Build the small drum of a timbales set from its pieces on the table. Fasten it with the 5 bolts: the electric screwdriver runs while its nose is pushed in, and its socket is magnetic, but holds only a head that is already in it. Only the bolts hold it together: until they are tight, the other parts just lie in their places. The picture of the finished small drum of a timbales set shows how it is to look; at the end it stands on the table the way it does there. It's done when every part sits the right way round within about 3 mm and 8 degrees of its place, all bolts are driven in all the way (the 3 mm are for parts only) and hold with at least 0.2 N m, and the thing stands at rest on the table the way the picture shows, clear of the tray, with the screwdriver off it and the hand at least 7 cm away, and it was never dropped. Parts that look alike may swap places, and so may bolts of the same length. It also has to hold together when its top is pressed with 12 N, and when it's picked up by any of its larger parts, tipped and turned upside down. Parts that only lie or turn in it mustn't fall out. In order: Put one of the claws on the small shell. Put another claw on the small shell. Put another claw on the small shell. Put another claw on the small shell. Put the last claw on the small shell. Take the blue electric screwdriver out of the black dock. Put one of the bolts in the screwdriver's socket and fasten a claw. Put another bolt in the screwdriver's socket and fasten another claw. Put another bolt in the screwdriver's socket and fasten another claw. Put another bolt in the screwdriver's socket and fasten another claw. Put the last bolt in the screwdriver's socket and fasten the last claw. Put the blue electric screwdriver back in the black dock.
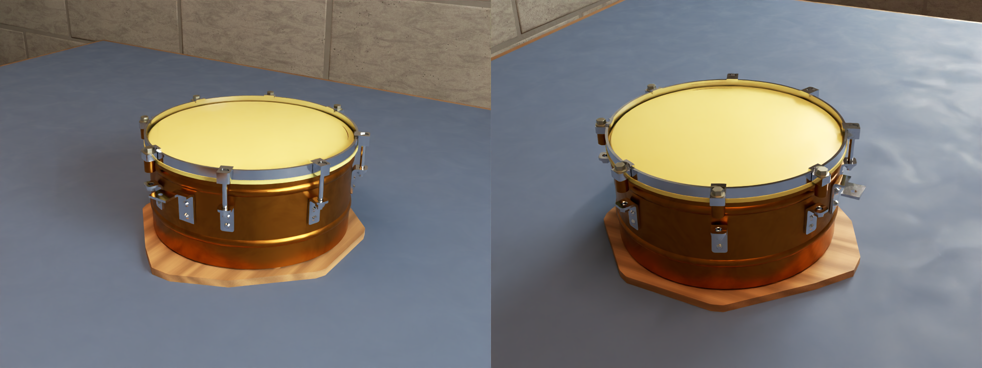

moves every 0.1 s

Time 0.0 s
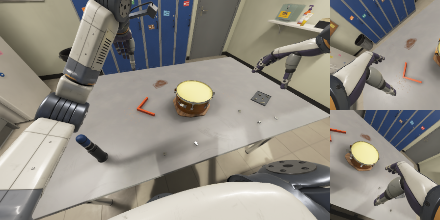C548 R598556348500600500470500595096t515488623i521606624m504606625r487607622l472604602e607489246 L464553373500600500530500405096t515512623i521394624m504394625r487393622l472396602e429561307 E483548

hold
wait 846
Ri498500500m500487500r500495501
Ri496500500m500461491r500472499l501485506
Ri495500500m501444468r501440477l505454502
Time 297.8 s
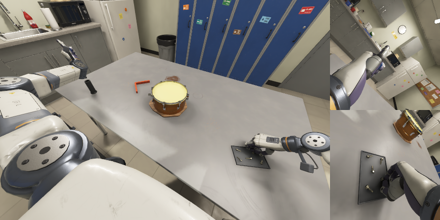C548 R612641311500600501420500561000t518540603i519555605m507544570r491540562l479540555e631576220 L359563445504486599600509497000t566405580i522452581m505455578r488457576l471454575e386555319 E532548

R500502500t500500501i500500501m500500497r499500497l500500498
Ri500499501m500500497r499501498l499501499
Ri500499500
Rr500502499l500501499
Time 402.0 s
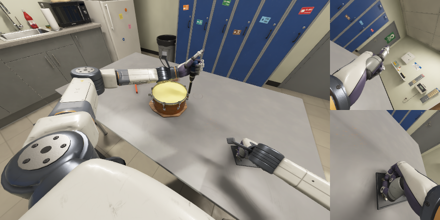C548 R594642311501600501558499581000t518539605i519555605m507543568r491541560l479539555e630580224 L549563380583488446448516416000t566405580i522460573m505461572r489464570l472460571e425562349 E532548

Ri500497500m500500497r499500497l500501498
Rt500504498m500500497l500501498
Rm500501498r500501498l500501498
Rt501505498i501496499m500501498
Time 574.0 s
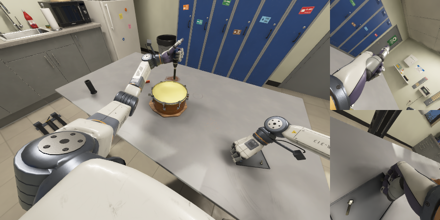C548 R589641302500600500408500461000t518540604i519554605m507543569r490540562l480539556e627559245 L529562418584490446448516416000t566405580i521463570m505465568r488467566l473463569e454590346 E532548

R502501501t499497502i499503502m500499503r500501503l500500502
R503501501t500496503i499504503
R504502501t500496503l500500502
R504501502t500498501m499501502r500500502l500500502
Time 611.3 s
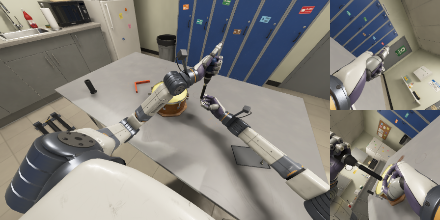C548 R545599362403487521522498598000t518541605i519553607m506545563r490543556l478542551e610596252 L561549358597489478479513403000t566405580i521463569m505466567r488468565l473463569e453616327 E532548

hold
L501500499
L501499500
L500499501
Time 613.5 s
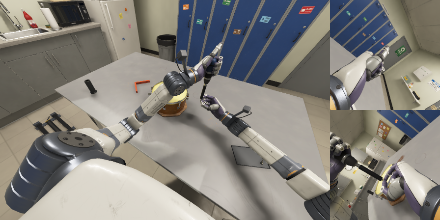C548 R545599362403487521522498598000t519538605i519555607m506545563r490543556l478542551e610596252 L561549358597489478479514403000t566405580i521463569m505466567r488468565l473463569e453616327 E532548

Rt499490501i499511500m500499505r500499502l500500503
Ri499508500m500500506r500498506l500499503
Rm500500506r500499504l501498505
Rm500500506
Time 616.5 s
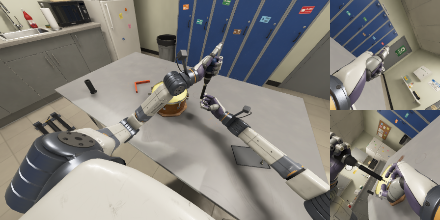C548 R545599362403487521522498598011t518529606i518566607m506543574r490541566l479539560e610596252 L561549358597490478479513403000t566405580i521463569m505466567r488468565l473463569e453616327 E532548

hold
hold
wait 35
Lm500497494
hold
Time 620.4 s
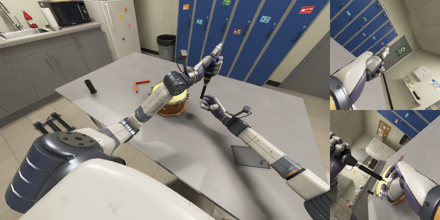C548 R545599362403487521522498598011t518529606i518566607m506543574r490541566l479539560e610596252 L561549358597490478479513403000t566405580i521463569m505466567r488468565l473463569e453616327 E532548

hold
hold
hold
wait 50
R503500499
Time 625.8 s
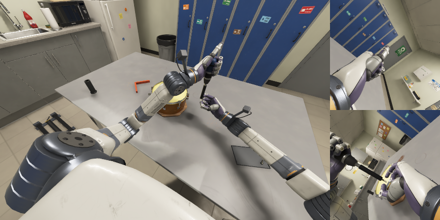C548 R545599362403487521522498598011t518529606i518566607m506543574r490541566l479539560e610596252 L561549358597490478479513403000t566405580i521463569m505466567r488468565l473463569e453616327 E532548

R508501498
R514502497 L498497502500501502500
R518501496t500501500 L494492506499501505500
R520501495t500503499i500498500 L486491515497502511500
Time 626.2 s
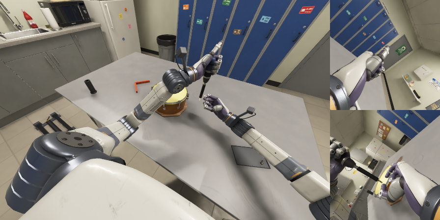C548 R550599361403487521522498598011t518529606i518566607m506543574r490541566l479539560e612594250 L560548359597492477478512403000t566405580i521463569m505466567r488468565l473463569e451613330 E532548

R518501495t501510496i501492496m500500498r500500498l500500498 L476494524495503518500
R520502492501499496500t501517492i502485492m500500497r500500497l500500497 L468498532494505521500
R526504486502496490500t502518491i503483491m500500497r500500497l501500497 L464501537493508520500r500498495
R532506479504493483500t501511495i502490496m500500497r500500497l501500497 L464502538493509515500
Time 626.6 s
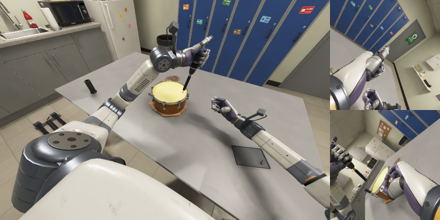C548 R559601357402493519519496598000t519542601i520554602m506543571r490540563l479539557e618590246 L548548372594515469470496405000t566405580i521463569m505466567r488468565l473463569e436594342 E532548

R537509472506490476500t501506498i501494500m500500497r500500497 L463501539494510510500i501500496
R537511468507488472500t499491504i498507505m500500504r500500502l500500502 L463502538495511505500r500498494
R534513468507488471500r499501504 L465504537496511501500
R533514467507488472500 L466506538497510497500i500500496m500497494
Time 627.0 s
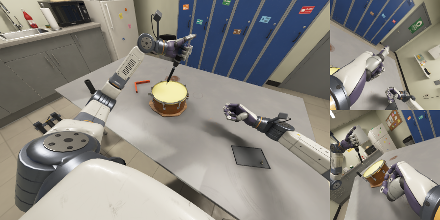C548 R575607344405529505500483598000t518536605i519559607m506543573r490540564l479539558e626577240 L532549388587520454456486411000t566405580i522463568m505466566r489468565l473463569e429587344 E532548

R532514466507488472500r500500502l500500502 L467507539499508492500
R531515466507489472500 L466508538501507488500
R529515465507489472500 L464509538504505484500m500497494
R527515466507489473500 L466508534506503482500
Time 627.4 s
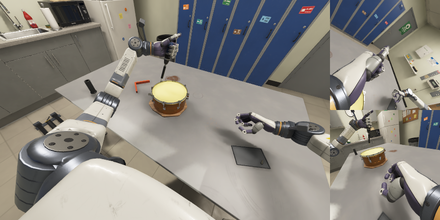C548 R588615329424565496476478594004t518533606i518561607m506543574r490540566l479539560e631567231 L517552404584505445445495416000t566405580i522464568m505466566r489468564l473463569e434590344 E532548

R527515466507489473500 L470509531507500482500
R527517466506489473500 L478509524506499485500
R526518467506489473500 L486509515504499491500
R526519467506489473500 L492507507503499496500
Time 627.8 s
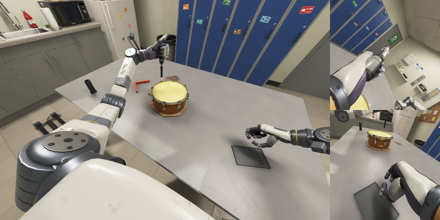C548 R601623314457590494453483587004t518533606i518561607m506543574r490540566l479539560e634560220 L507556415583491445447514417000t566405580i522464568m505466566r489468564l473463569e440592344 E532548

R526519467506489473500 L496505502
R524520468506489475500 L499503500i500500496
R521521471506491478500 L500502500
R516521478504494484500
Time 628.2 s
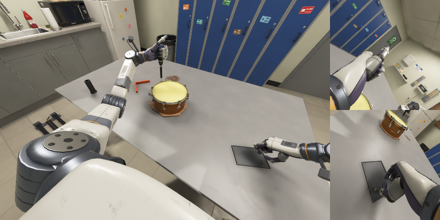C548 R613632301493600499437496577004t518533606i518561607m506543574r490540566l479539560e635556209 L506558416583490446447516416000t566405580i522464568m505466566r489468564l473463569e441592344 E532548

R509519488501497493500
R504514495500499498500
hold
hold
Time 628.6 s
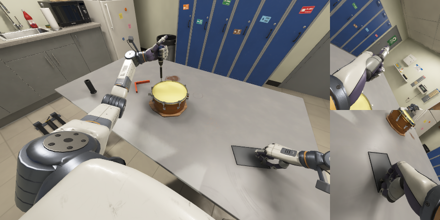C548 R616638298500600500434500575004t518533606i518561607m506543574r490540566l479539560e635557207 L506558416583490446447516416000t566405580i522464568m505466566r489468564l473463569e441592344 E532548

hold
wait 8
R500500499
hold
hold
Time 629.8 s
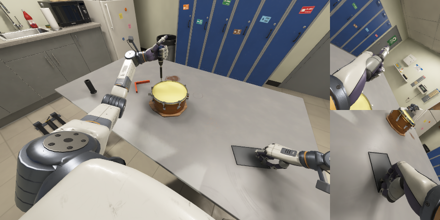C548 R616638297500600500434500576004t518533606i518561607m506543574r490540566l479539560e635557207 L506558416583490446447516416000t566405580i522464568m505466566r489468564l473463569e441592344 E532548

hold
hold
hold
hold
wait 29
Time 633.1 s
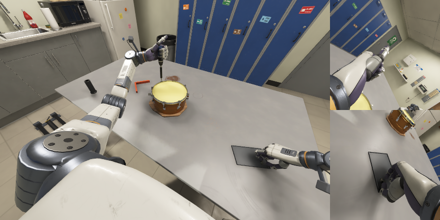C548 R616638297500600500434500576004t518533606i518561607m506543574r490540566l479539560e635557207 L506558416583490446447516416000t566405580i522464568m505466566r489468564l473463569e441592344 E532548

hold
hold
hold
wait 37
L499501500
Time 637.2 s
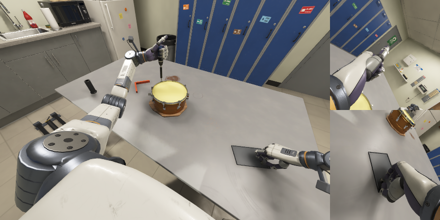C548 R616638297500600500434500576004t518533606i518561607m506543574r490540566l479539560e635557207 L506558416583490446447516416000t566405580i522464568m505466566r489468564l473463569e441592344 E532548

L499502500
L499502499
L500502499
L500502499
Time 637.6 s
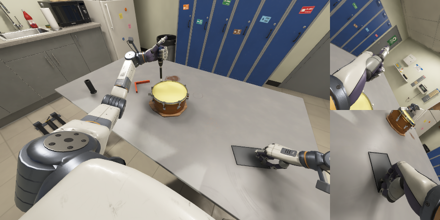C548 R616638297500600500434500576004t518533606i518561607m506543574r490540566l479539560e635557207 L505559415583490446447516416000t566405580i522464568m505466566r489468564l473463569e441592344 E532548

L500502499
hold
L500500500
L500501500
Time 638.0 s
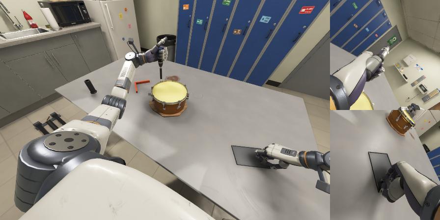C548 R616638297500600500434500576004t518533606i518561607m506543574r490540566l479539560e635557207 L505560415583490446447516416000t566405580i522464568m505466566r489468564l473463569e441593344 E532548

hold
L499500499
hold
L500499498
